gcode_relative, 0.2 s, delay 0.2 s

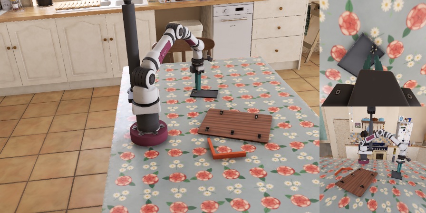R 286 431 29, 0 0 -100, -35 94 0, 10. Camera 45 -1306 819, 1 89 -46, 100 -4 -7

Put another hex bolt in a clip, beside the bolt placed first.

G91 G1 X0.1 Y0.0 Z-0.5 A0.0 B0.0 C0.3 S10.1
